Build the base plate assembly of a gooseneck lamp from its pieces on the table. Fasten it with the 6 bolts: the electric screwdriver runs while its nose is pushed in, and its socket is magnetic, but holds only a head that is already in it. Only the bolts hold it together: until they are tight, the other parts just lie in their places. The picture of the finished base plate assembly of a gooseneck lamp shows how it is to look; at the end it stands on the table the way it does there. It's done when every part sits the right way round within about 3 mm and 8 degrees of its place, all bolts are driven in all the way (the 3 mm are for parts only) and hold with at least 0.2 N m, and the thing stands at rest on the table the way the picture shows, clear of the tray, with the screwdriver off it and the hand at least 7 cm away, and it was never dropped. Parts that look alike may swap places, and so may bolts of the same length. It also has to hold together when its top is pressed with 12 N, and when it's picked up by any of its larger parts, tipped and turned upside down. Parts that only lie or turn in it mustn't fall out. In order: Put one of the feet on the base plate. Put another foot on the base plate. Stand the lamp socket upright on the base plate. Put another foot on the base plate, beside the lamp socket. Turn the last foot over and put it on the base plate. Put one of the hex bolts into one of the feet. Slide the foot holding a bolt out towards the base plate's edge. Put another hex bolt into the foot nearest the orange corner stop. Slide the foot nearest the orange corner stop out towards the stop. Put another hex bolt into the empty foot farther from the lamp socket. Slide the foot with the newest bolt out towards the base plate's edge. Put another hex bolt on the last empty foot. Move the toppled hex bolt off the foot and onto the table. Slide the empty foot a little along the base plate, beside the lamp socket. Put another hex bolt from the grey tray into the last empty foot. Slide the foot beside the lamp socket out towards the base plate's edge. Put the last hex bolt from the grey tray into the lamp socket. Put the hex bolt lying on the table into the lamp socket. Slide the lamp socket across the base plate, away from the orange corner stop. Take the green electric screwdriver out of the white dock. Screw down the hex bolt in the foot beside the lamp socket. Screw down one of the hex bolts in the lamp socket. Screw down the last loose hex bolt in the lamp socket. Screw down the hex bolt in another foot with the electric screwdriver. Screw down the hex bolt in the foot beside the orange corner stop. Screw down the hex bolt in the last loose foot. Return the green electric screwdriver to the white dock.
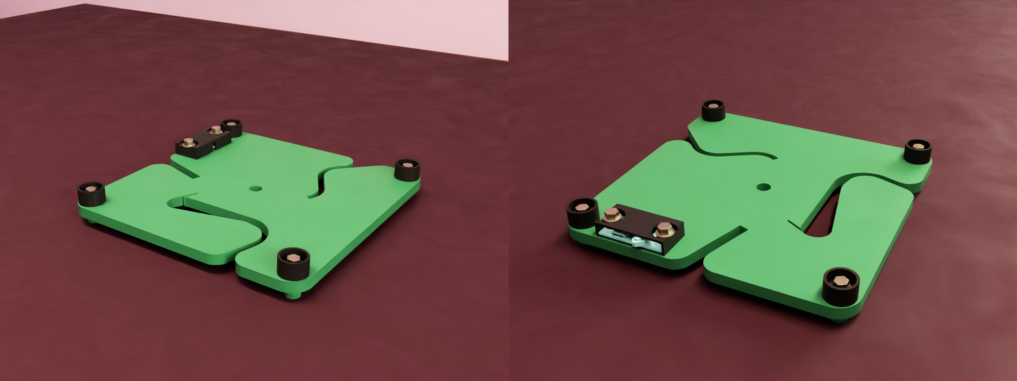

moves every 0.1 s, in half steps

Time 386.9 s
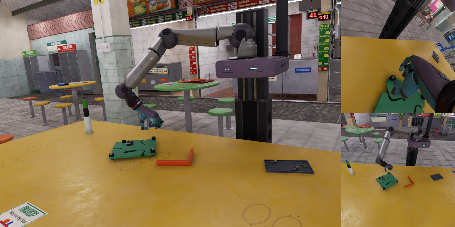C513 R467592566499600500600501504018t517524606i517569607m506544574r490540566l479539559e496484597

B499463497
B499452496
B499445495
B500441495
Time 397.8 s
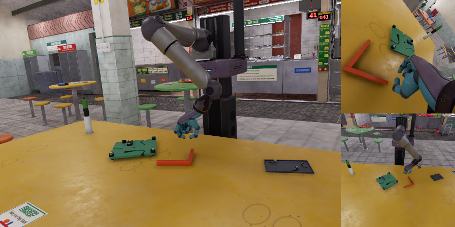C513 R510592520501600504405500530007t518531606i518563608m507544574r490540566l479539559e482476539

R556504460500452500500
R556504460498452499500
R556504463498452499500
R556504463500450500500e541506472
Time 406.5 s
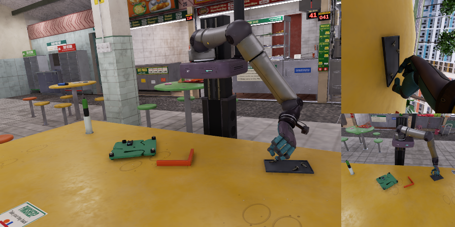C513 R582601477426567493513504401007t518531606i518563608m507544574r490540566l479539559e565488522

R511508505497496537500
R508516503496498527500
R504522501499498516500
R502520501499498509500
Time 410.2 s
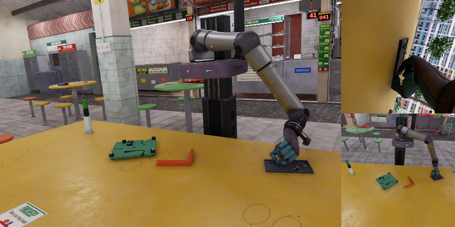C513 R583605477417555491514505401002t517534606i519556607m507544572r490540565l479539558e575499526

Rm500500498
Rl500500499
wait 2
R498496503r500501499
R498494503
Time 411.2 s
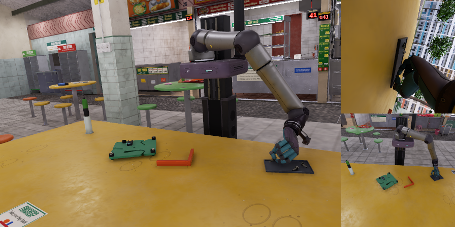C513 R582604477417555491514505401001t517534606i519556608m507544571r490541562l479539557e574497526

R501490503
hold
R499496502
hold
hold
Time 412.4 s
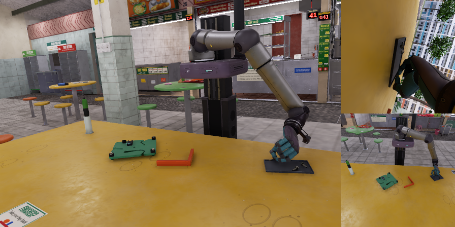C513 R582603477417555491514505401001t518534606i519556608m507544569r490541562l478539556e574496526

Rr500500499
Ri500498499m500500499r500500499
hold
Rt500503499i500498499l501500499
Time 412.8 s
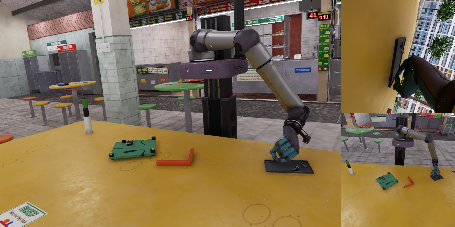C513 R582603477417555491514505401000t518534606i519555608m507544568r490541561l478540555e574496526

hold
hold
hold
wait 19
R499494502
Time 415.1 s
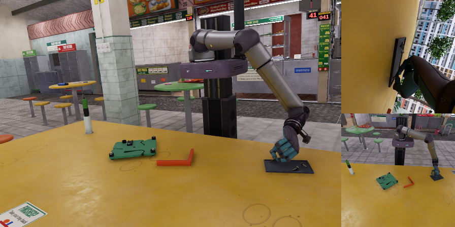C513 R582603477417555491514505401000t518535606i519555608m507544568r490541561l479540555e574496526

R499480502t500502499
R496466502498502499500l500500501
R489456505499506497500m500500501r500500501
R483458508501510496500
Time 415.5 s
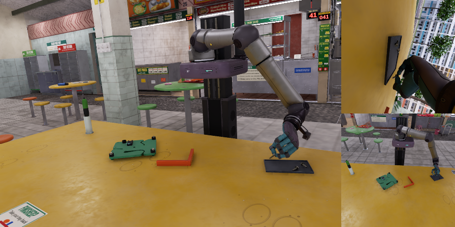C513 R582598477417555492513505401000t518535606i519555608m507544569r490541561l479540555e573493525

R471470514503518495500
R461482522504524493500
R450490527505532489500i500499500
R441492530505538486500
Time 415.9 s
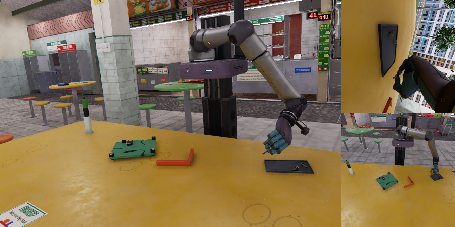C513 R576595481419559504500507400000t518535606i519555608m507544569r490541562l479540556e568488523

R433492534505542486500
R430494539505544486500
R431494541503544485500l500499501
R430496542501544484500m499500501r500500501
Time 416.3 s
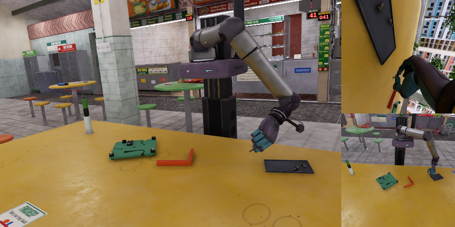C513 R565595487428565524477510403000t518535606i519556608m507544569r490541562l479540556e559485520

R429498541501544484500
R427498540501546484500m500500501
R427498540501546484500
R427498540500546483500
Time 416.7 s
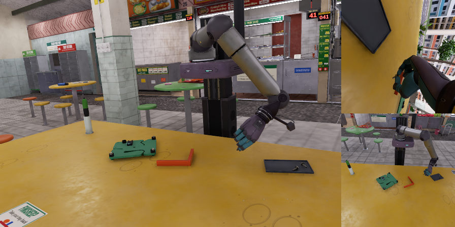C513 R554595494442571541454513412000t518535606i519556608m507544570r490541562l479539556e547482519

R427496540497544483500i500498499
R425496539497544483500
R425496539496544485500
R424498541496546485500
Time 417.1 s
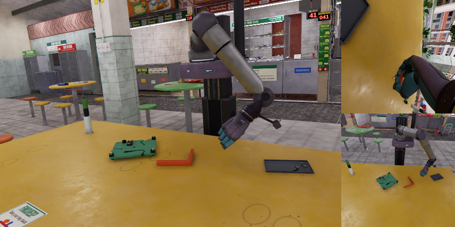C513 R543595500461577551436517425000t518535606i519555608m507544570r490541562l479539556e533478519

R426496542495546487500
R426496544493546486500
R428496543493546486500
R426494542492546487500
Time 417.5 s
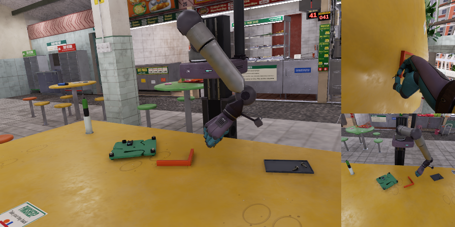C513 R532595507481581556420520443000t518535606i519555608m507544570r490541562l479539556e519475522

R426496544492546487500
R427496547489546488500
R426498549489546488500
R424498548488546489500
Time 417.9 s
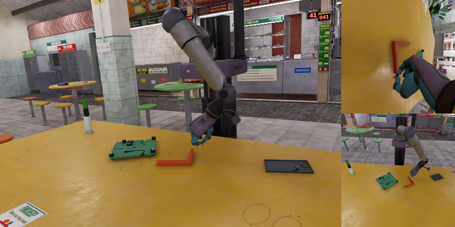C513 R521595514501585553410523464000t518535606i519555608m507544570r490541562l479539556e504471527

R424496548488546489500
R425492546488546489500
R427492547487546491500
R428494546488546492500
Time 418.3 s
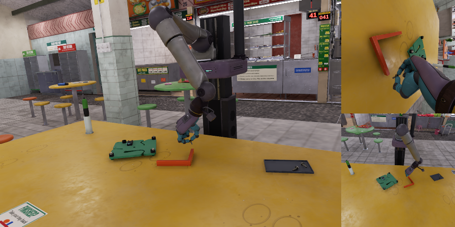C513 R509594520518588545405527486000t518535606i519555608m507544570r490541562l479539556e491467535

R430496547487546494500
R431498545486546493500
R430496547485548494500
R430494547485548494500
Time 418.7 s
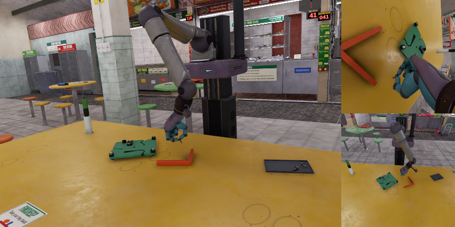C513 R499594527531590531405530509000t518535606i519555608m507544570r490541562l479539556e481463545

R431494548485548497500
R431496548485546497500
R430496549484546499500
R432496551484546499500
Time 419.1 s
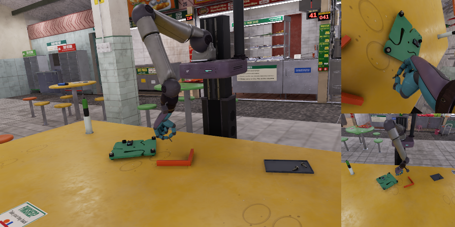C513 R488593534539591514411533531000t518535606i519555608m507544570r490541562l479539556e472460557

R430496549484548502500
R431496548484548502500
R435498550484548502500
R436498548484548502500
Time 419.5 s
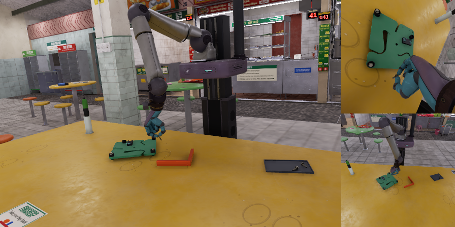C513 R478593539540592498420536548000t518535606i519555608m507544570r490541562l479539556e466457568

R436498548486548503500
R434498547485548504500
R435498546485548504500
R435500546486548507500
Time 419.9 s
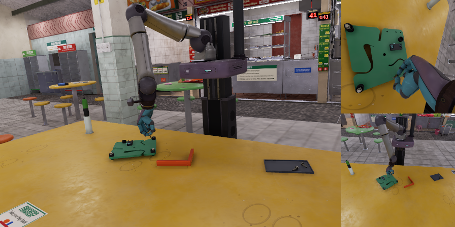C513 R466593547534591478437540566000t518535606i519555608m507544570r490541562l479539556e463455578

R434500547486548507500
R435500546487548508500
R436498544487550508500
R439498543489550509500
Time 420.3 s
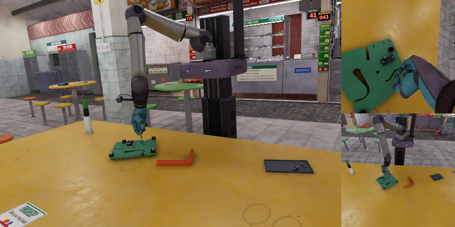C513 R455593553522590464455543578000t518535606i519555608m507544570r490541562l479539556e461454587

R440498546489550509500
R440500546488548511500
R441500547489548512500
R446498543490544510500
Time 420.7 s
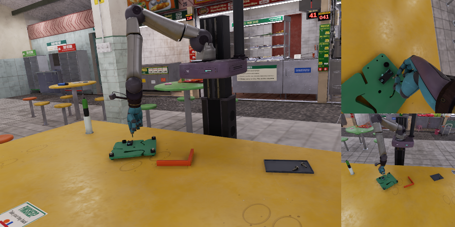C513 R444593560506589454474546585000t518535606i519555608m507544570r490541562l479539556e460453593

R455498537493538510500
R461502532494532508500
R474510521497522505500
R484516513498514503500
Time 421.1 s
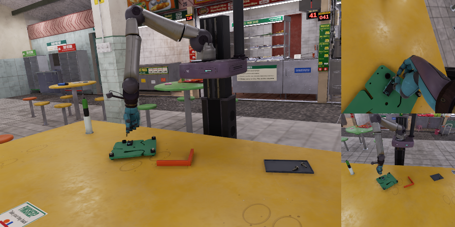C513 R438594565495587451487548587000t518535606i519555608m507544570r490541562l479539556e459454595

R493514507499508502500
hold
hold
hold
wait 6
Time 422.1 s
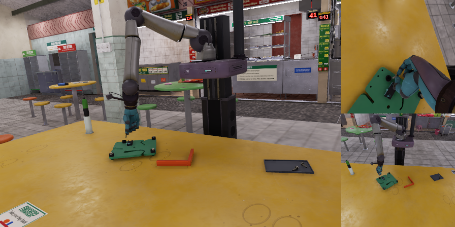C513 R437595565493587451489548587000t518535606i519555608m507544570r490541562l479539556e459455595

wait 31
Rt499501500
R500498500
R500498500501498498500i500499499
R498498499502498497500t500501499
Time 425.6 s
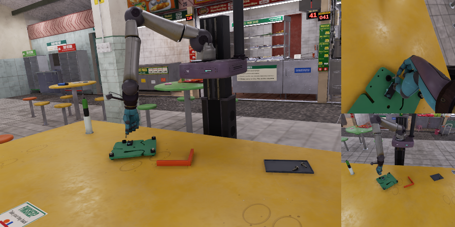C513 R437595565493587451489548587000t517535607i519555608m507544570r490541562l479539556e459455595

R500498500502498497500t501501499m500500501
R500500500502498497500r500500501l500500501
R500500500501498496500
R499500497501498496500
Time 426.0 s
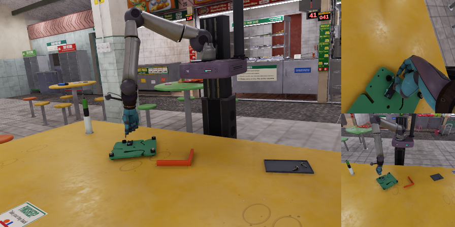C513 R437595565496588452489547588000t517535606i519555607m507544571r490541563l479539557e458456597

R499500497502496494500
R499500497
R497498498502496497500
R497498498502498497500
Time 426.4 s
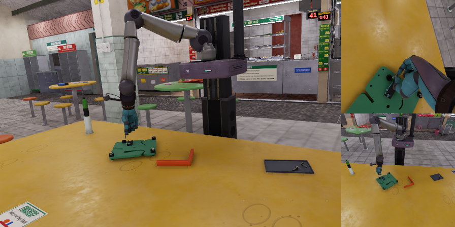C513 R436595564499588453489547588000t517535606i519555607m507544571r490541563l479539557e457457598

R498498499502498497500
R499500497502498497500
R499500497502498497500
R499500497502498497500m500500501
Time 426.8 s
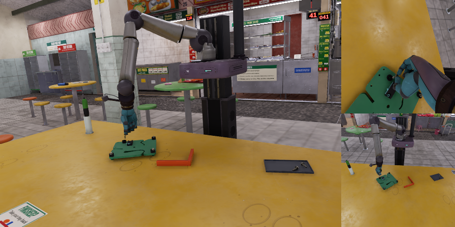C513 R436595564501589454488545588000t517535606i519555607m507544571r490541563l479539557e457458599

R498500499502498497500
R498500499502496497500
R497500498501496496500
R497500498501496496500
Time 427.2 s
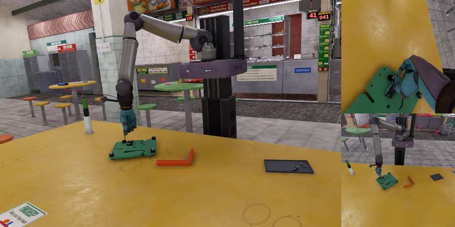C513 R435596563504589455488545589000t517535606i519555607m507544572r490541563l479539557e456459600

R497498498502498497500
R498498499503498495500
R499498497
R499500497502498497500
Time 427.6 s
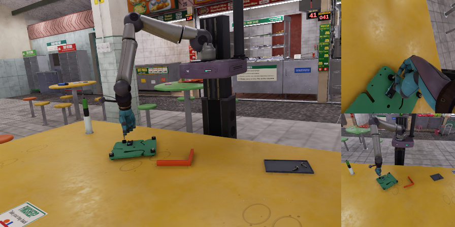C513 R435596563507590457488544589000t517535606i519555607m507544572r490541563l479539557e456461601

R497500498502498497500
R498498499501498496500i500500501
R498498499501498496500
R500500500502498497500
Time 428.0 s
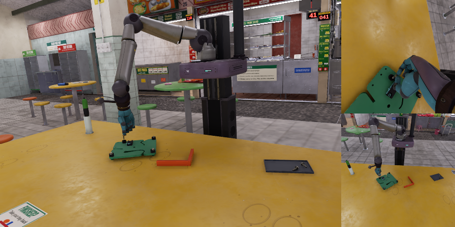C513 R434596563509590457488543589000t517535606i519555608m507544572r490541563l479539557e456462601

R498502499502498497500t500501500i500499499
R499506497
R500508500501498498500
R502498501500500500500i500499500
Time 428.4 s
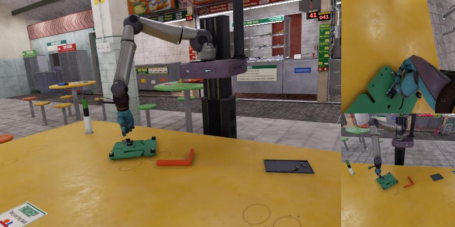C513 R434597562511590458488543590000t517536606i519555607m507544572r490541563l479539557e455463601

hold
hold
hold
hold
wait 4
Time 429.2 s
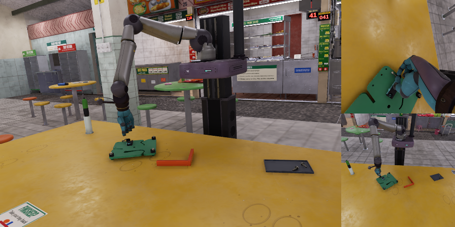C513 R434596563511590458488543590000t517537606i519553607m507544572r490541563l479539557e455463601

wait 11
Rt500501500i500499500
Rt500502499i500498499m500500499r500500499l500500499
Rm500500498
Rm500500497r500500498l500501498
Rt500501500i500499500
hold
Rt500501500r500500499
Rt500501500i500499500
hold
Rt500501500
Rt500502500i500499500
hold
Ri500498499
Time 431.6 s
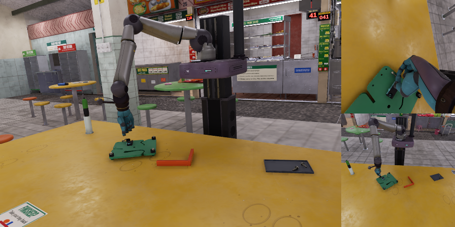C513 R434596563511590458488543590000t517539606i519551607m507544569r490541561l478540555e455463601

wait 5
Rt500498500i500502500m500500501r500500501
Rt500492502i499511501m499500502r500500502l501499502
Rt500487501i498517501m499500505r500499505l500499504
Rt500488501i498515500m500500505l500499504
Rt500492501m500500502r500500502l500500502
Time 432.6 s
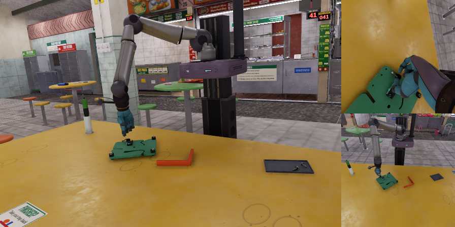C513 R434596563511590458488543590013t517528607i517567608m506543573r490540565l479539559e455463601

Rt500497499m500500501r500500501
hold
hold
R501498498504500501500
R502496497511500502500
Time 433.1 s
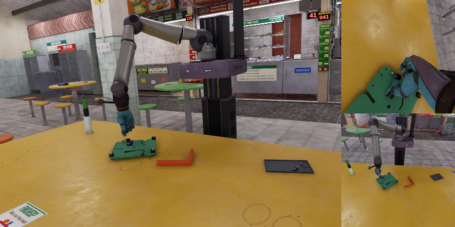C513 R434596563511591459488542590017t517525606i517570608m506543574r490540566l479539559e455463601

R503496495518500502500
R503496495522500503500
R503496492524500504500
R503496492527500504500
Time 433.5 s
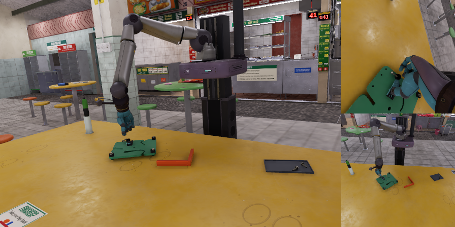C513 R434596562509595470487531594017t517525606i517570608m506543574r490540566l479539559e456463594

R502496494527500504500
R503496492527498504500
R503496492527498504500
R504498491527500504500
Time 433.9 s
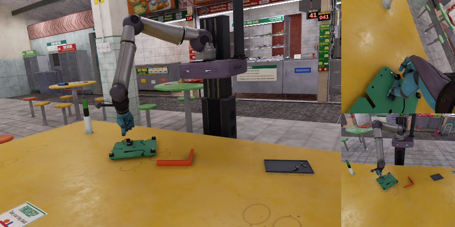C513 R434596561508599485486516598017t517525606i517570608m506543574r490540566l479539559e457465585

R504498491528500505500
R506498492528500505500
R504496493527500504500
R502496494527500504500
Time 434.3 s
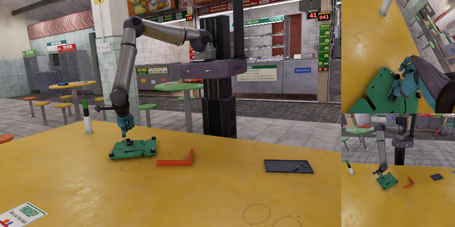C513 R435596561506600498486503599017t517525606i517570608m506543574r490540566l479539559e459469577

R502496494522500503500
R502498494519498503500
hold
R501498498
